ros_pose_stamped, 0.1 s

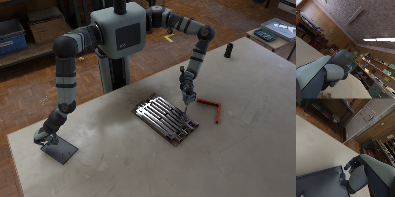R 352 -570 28, 0 1 -100, -52 -85 -1, 4, tips 15 27 91, 15 51 92, 5 37 62, -9 34 55. L 565 27 186, 26 -96 11, -96 -27 -9, 0, tips 31 -55 85, 16 -28 62, 5 -27 61, -7 -24 57. Base. Camera 1101 -506 939, -59 38 -71, 54 84 1
right_pose: {position: {x: 0.3519, y: -0.5697, z: 0.0282}, orientation: {x: -0.962, y: 0.272, z: 0.001, w: 0.003}}
right_gripper: {position: 0.0045}
right_thumb: {thumb_x: 0.0148, thumb_y: 0.0271, thumb_z: 0.0906}
right_index: {index_x: 0.0151, index_y: 0.0514, index_z: 0.0918}
right_middle: {middle_x: 0.0054, middle_y: 0.0369, middle_z: 0.0620}
right_ring: {ring_x: -0.0086, ring_y: 0.0335, ring_z: 0.0552}
left_pose: {position: {x: 0.5651, y: 0.0267, z: 0.1855}, orientation: {x: 0.510, y: -0.428, z: 0.613, w: 0.426}}
left_gripper: {position: 0.0000}
left_thumb: {thumb_x: 0.0308, thumb_y: -0.0549, thumb_z: 0.0852}
left_index: {index_x: 0.0163, index_y: -0.0281, index_z: 0.0620}
left_middle: {middle_x: 0.0047, middle_y: -0.0271, middle_z: 0.0612}
left_ring: {ring_x: -0.0073, ring_y: -0.0240, ring_z: 0.0573}
base: {forward: 0.0000, left: 0.0000, turn_left: 0.000}

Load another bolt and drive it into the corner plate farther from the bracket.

right_pose: {position: {x: 0.3522, y: -0.5705, z: 0.0232}, orientation: {x: -0.962, y: 0.274, z: 0.000, w: 0.000}}
right_gripper: {position: 0.0049}
right_thumb: {thumb_x: 0.0148, thumb_y: 0.0265, thumb_z: 0.0905}
right_index: {index_x: 0.0151, index_y: 0.0515, index_z: 0.0917}
right_middle: {middle_x: 0.0054, middle_y: 0.0369, middle_z: 0.0621}
right_ring: {ring_x: -0.0086, ring_y: 0.0335, ring_z: 0.0553}
left_pose: {position: {x: 0.5651, y: 0.0267, z: 0.1859}, orientation: {x: 0.511, y: -0.429, z: 0.612, w: 0.425}}
left_thumb: {thumb_x: 0.0284, thumb_y: -0.0609, thumb_z: 0.0820}
left_index: {index_x: 0.0179, index_y: -0.0361, index_z: 0.0440}
left_middle: {middle_x: 0.0048, middle_y: -0.0371, middle_z: 0.0482}
left_ring: {ring_x: -0.0074, ring_y: -0.0350, ring_z: 0.0432}
base: {forward: 0.0000, left: 0.0001, turn_left: 0.000}
